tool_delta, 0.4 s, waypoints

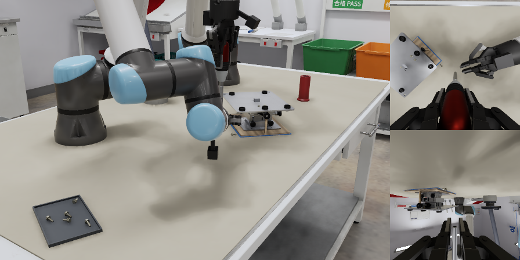R 63 343 1028, 15 28 95, -99 0 16, 14. L 74 190 1074, -1 100 2, -54 2 -84, 38. Camera 433, 0 34 94, 100 0 0

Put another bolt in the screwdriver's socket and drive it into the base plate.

R500500500 L499499487500500500490
